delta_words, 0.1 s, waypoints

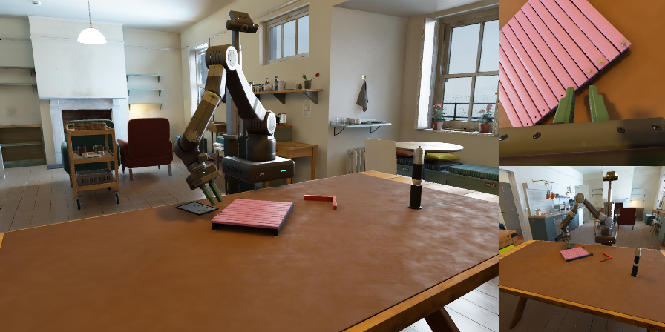R -123 347 1179, 49 83 -26, -74 24 -63, 19. Base. Camera 415, 0 19 98, 100 1 0

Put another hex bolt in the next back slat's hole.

R left 8 away 23 tipaway 8 cw 20 tipright 10 B500500500
